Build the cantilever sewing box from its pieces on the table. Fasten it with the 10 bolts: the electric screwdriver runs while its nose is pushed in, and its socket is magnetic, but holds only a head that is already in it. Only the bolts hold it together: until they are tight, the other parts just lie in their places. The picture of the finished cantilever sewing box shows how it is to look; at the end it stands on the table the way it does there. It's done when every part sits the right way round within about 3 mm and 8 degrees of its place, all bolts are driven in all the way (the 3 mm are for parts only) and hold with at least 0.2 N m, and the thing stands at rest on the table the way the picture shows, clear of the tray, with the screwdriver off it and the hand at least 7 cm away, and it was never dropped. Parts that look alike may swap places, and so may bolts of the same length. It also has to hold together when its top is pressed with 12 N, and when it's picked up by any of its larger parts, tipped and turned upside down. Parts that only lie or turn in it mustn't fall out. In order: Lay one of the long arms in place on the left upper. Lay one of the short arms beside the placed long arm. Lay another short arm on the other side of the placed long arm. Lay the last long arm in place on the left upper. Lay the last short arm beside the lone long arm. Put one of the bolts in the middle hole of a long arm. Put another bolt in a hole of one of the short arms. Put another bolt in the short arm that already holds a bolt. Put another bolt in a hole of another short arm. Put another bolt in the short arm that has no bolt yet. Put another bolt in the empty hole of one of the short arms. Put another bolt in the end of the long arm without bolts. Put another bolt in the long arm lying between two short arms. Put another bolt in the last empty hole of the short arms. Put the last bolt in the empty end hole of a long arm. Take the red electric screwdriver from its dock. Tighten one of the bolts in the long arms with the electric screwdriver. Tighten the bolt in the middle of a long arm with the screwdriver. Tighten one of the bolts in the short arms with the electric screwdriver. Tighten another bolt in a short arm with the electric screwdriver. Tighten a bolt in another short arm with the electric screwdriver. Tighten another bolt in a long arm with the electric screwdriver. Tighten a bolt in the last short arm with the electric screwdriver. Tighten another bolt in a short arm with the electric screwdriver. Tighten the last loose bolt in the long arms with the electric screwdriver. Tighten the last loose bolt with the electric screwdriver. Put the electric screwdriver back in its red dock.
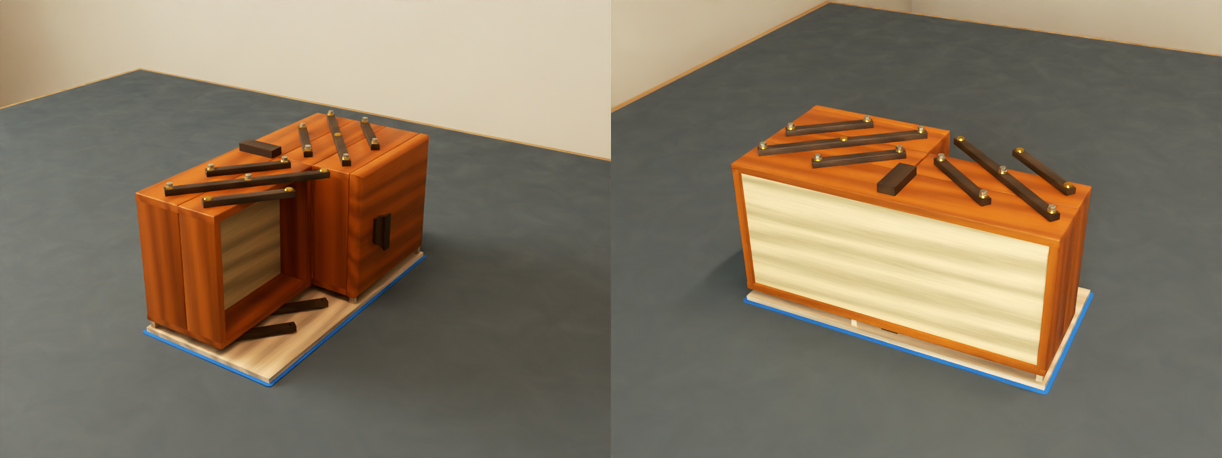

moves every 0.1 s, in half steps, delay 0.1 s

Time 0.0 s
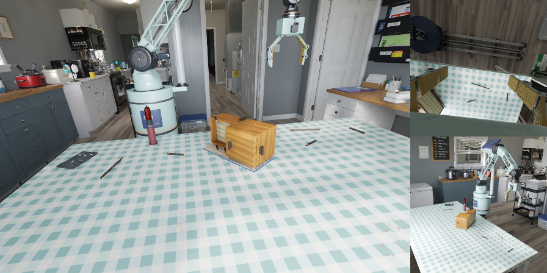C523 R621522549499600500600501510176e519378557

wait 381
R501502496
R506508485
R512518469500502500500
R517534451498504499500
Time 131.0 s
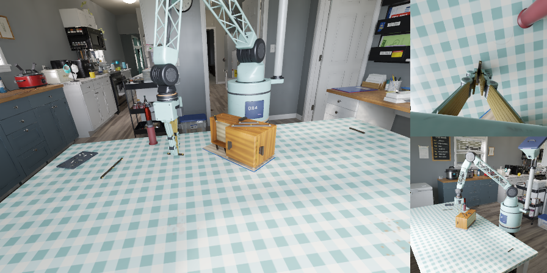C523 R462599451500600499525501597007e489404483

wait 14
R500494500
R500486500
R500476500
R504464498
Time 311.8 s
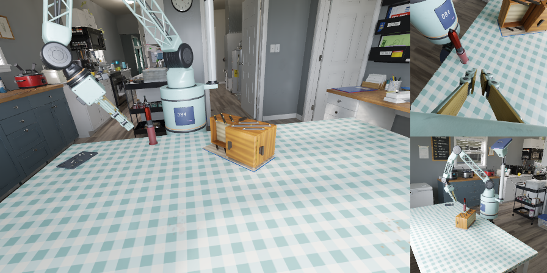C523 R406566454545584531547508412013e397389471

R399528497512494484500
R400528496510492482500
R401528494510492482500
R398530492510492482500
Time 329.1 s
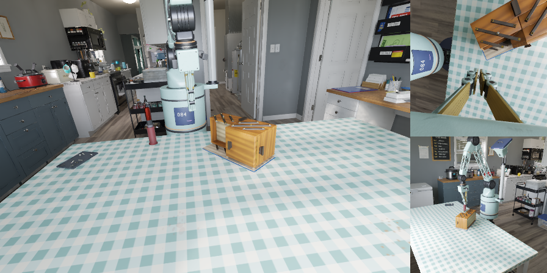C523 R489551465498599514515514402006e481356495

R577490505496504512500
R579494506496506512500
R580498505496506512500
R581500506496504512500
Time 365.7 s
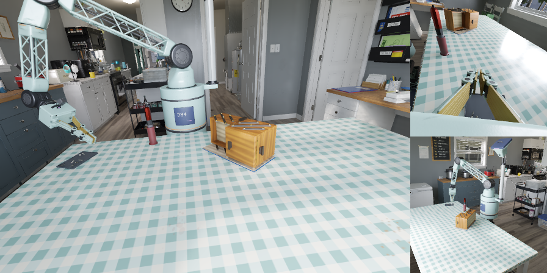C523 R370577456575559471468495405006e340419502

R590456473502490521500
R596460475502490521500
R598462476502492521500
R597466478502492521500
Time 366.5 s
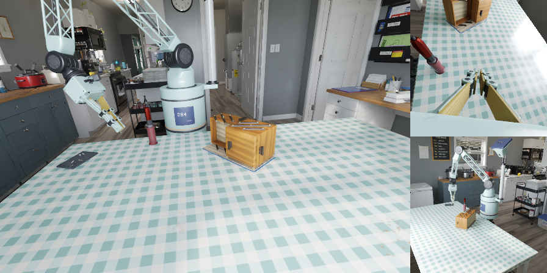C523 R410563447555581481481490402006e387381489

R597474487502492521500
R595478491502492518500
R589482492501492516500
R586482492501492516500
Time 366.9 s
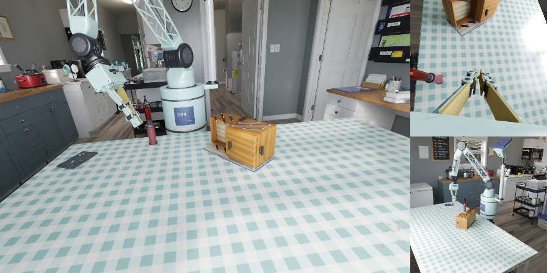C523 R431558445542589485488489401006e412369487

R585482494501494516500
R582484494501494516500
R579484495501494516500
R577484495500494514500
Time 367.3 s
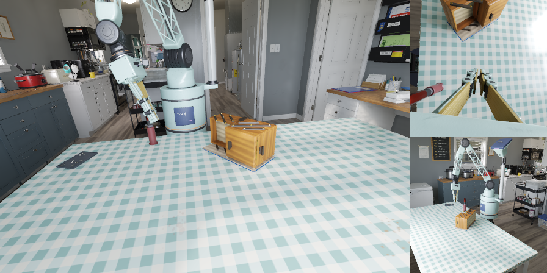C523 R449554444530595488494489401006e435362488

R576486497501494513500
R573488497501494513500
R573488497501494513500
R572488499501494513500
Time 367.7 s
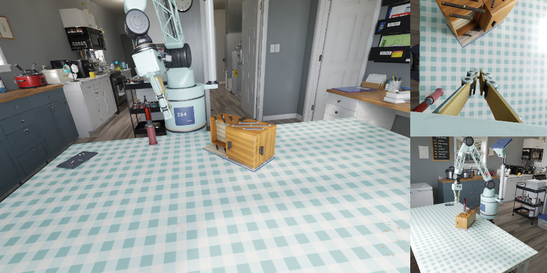C523 R466552444519598490500490401006e454358491

R567490498501496513500
R562492499500496510500
R556492500500496507500
R552492500501496508500
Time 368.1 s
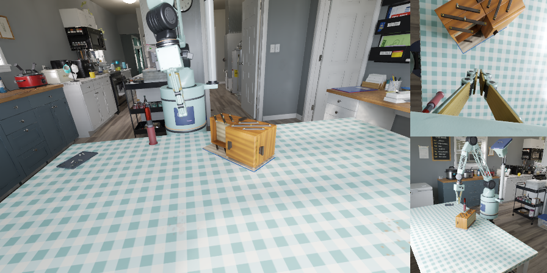C523 R479550444510599490504490401006e468356494

R550494501501496508500
R550494501501496508500
R552494502501498508500
R557494503501498508500
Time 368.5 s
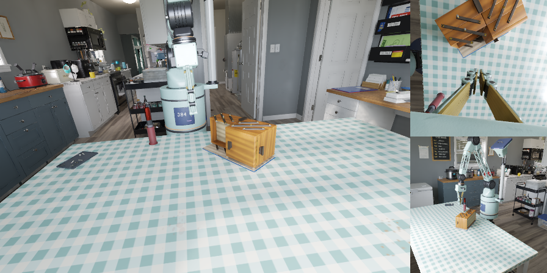C523 R490549444502600492508492401006e479356496

R563496505502496511500
R570498505501494513500
R576498507501494513500
R580500512502494514500
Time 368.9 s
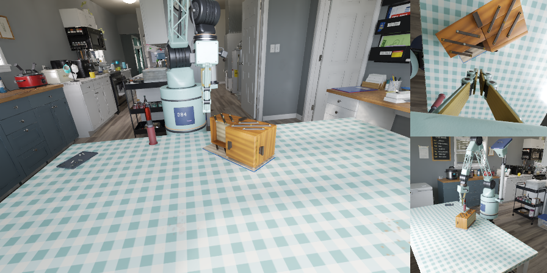C523 R505548446492599493512494401006e493357498

R584502513501494516500
R586506517503494517500
R585510518503494517500
R579520519502494514500
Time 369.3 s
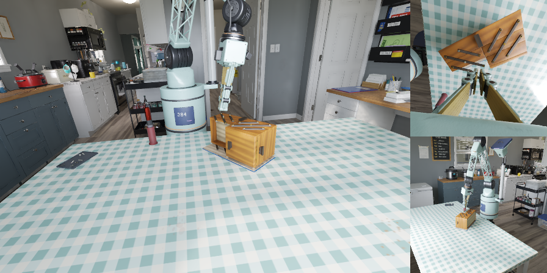C523 R526550450477597493518497402006e512361500

R567530520500496510500
R540534513502498504500
R515534506
R502526501
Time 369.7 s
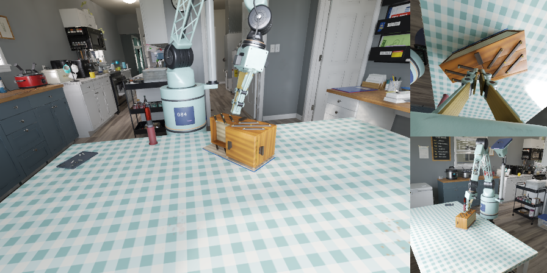C523 R534557452472596494519499402006e525368497

R499516502500500497500
R497506500
hold
hold
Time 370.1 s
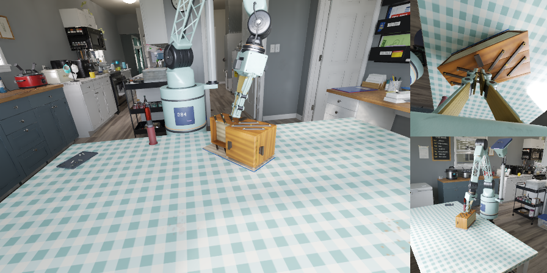C523 R533558452473596494519499402006e525369496

hold
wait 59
R501502498
R502504497
hold
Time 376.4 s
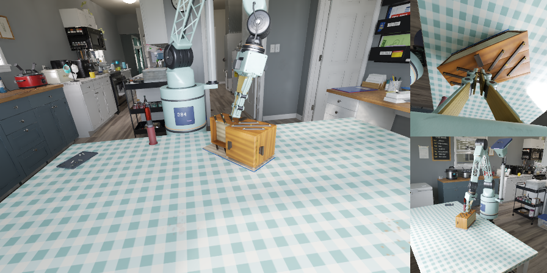C523 R534558452473596494519499402006e526369495

hold
hold
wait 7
R500502500
R500508500
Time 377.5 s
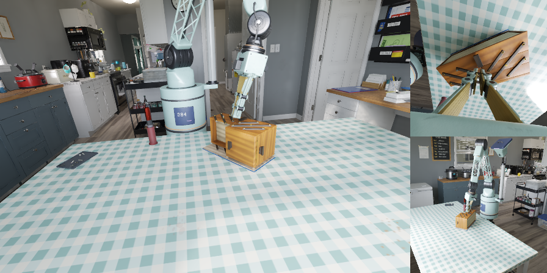C523 R534559452473596494519499402006e526370495

R500512500
R500510500
hold
hold
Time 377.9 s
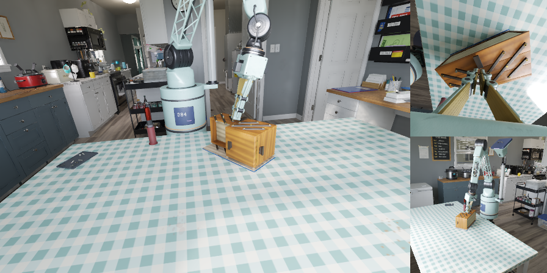C523 R534561452473596494519499402006e527371494

hold
hold
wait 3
R501502498
R501504498
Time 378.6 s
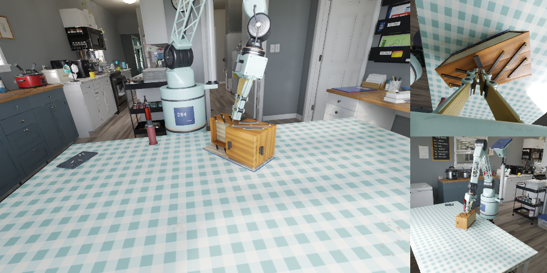C523 R534561452473596494519499402006e527371494

R501506498
hold
hold
R501502498498500499507
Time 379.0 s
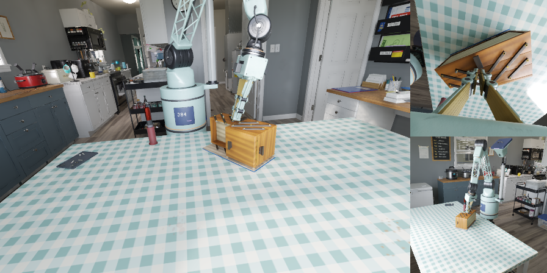C523 R534561452473596494519499402006e527371493

hold
hold
R500500500
hold
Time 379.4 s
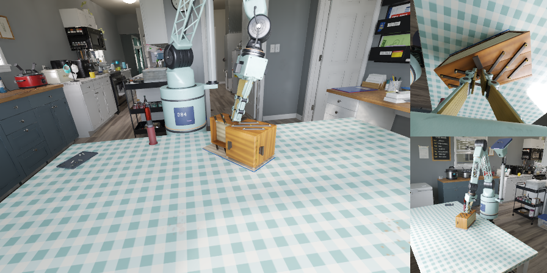C523 R534561452473596493519499402013e527371493

hold
hold
hold
hold
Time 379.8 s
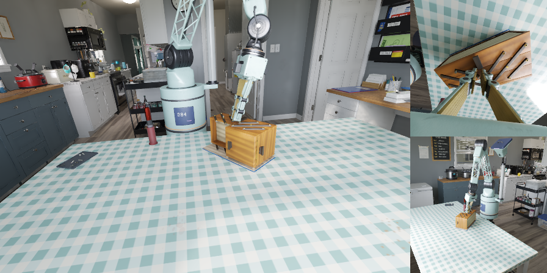C523 R534561452473596493519499402013e527371493

hold
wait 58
R500496500
R500490500
R498480499
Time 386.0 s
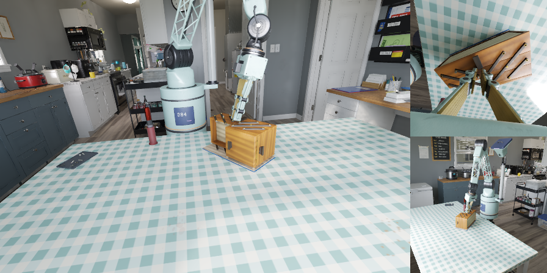C523 R534560452473596493519498402013e526371494

R494470501501502498500
R472468502506508499500
R444470502510512500500
R421480501517518497500
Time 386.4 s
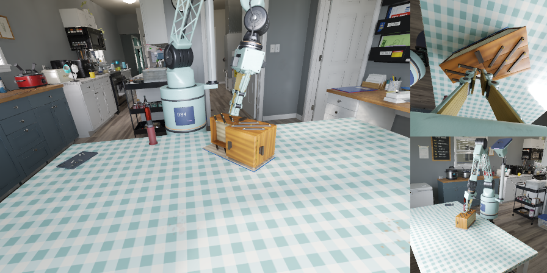C523 R528554452474596498515502401013e519366496

R409490504521524495500
R407498503523526492500
R413500505523526492500
R419500504523526492500
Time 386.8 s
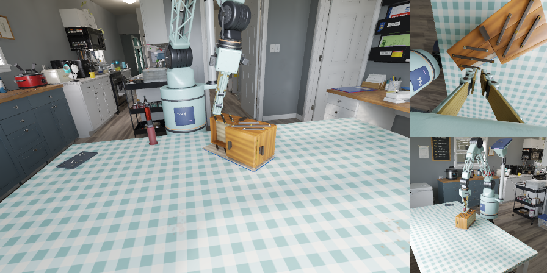C523 R508552453482597517497517401013e501365488

R424504503521526488500
R426506501519526487500
R427506503518526485500
R432508503516526484500
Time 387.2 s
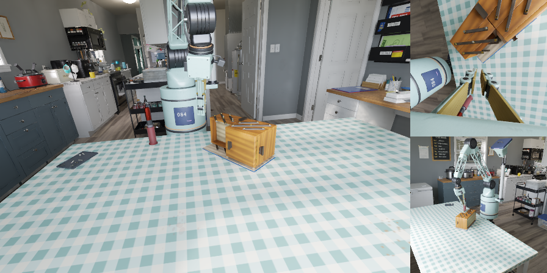C523 R492553453498594533480532407013e483368477

R433508504513526482500
R436508501510526482500
R437508502510526482500
R439510503509526480500
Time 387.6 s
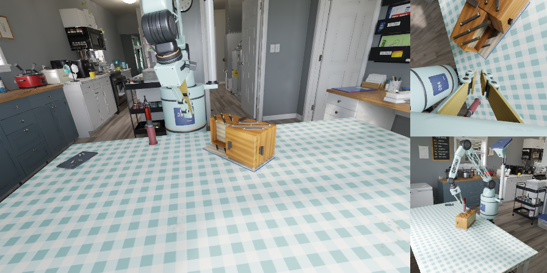C523 R478555454520590539468544416013e462371470

R441510505507526480500
R441510505505528479497
R443510504502528480500
R443510501501528478507
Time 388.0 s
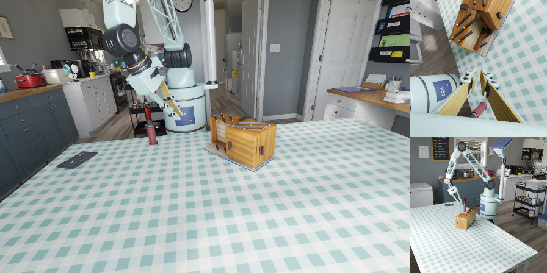C523 R465557454542583536459553426013e439377467

R443510501501530478500
R442510503499530477515
R442510503496530478500
R442510503495530479488
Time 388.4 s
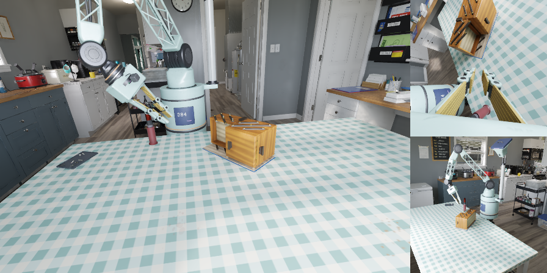C523 R452559455563574523453560435026e414384468

R440510502494532481500
R440510502492534480500
R440512502489534480500
R437514499487536481500
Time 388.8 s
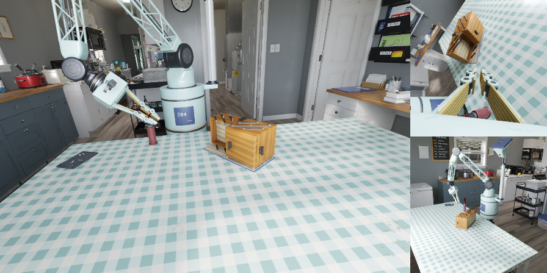C523 R439561455577564501448564444010e389392474

R434514500487538481500
R430514502485538482500
R428516501483540486500
R424516503482544487500
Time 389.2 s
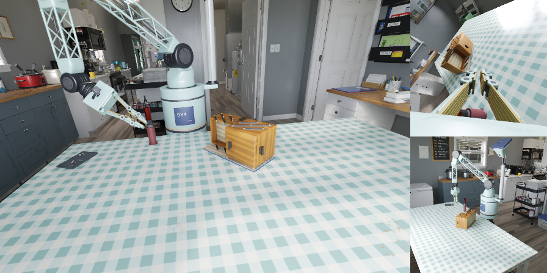C523 R422565455580550467440566454010e363403486

R417520500480546491500
R410522500477550494500
R405524499477552498500
R400524500478552504500
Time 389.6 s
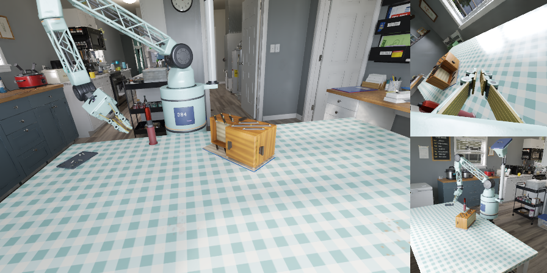C523 R401570454563538433428562468010e339418504

R398524502482550512500
R400526503485548518500
R400528503487544525500
R398530502489540529500
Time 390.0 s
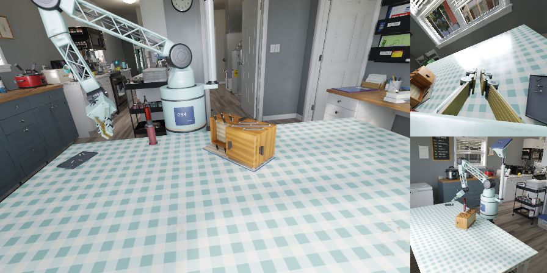C523 R381575455536536414415550485010e326430519

R400532500494536533500
R400536500498534538500
R402540500503532541500
R403544503506528543500
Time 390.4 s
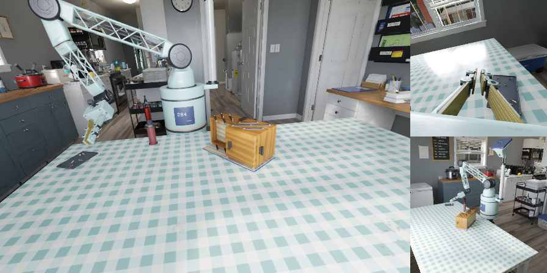C523 R356584456502540408403521507010e321438522

R420550500508524540500
R440554499510518531500
R466546496508512520500
R488532496
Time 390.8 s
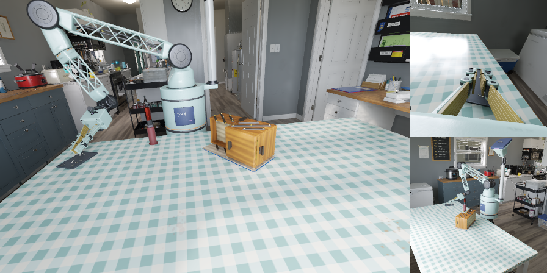C523 R344594456486542410401502517010e318447519

R501516496
R502506497502504501500
R504500498
hold
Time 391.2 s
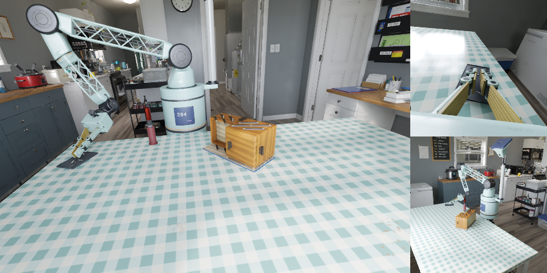C523 R344597456484543411402501519010e318450516

hold
hold
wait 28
R500500497
R499500494
